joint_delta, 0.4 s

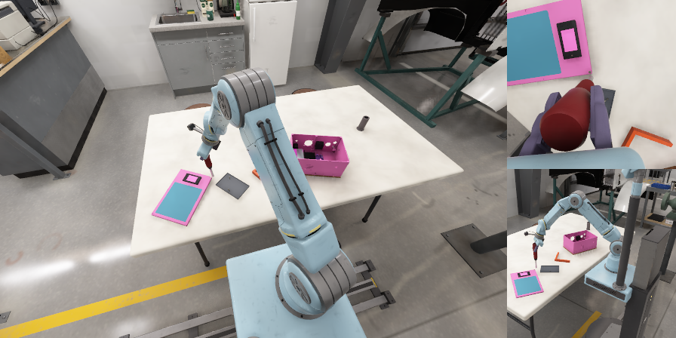R joints -17 44 -1 95 31 30 95, 635 223 966, 24 34 -91, 87 -49 5, 34. Torso joints 584. Base. Camera 14 166 1566, 61 -16 -78, -25 -97 0

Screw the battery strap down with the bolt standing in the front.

R495503498495499503504490 B500500500
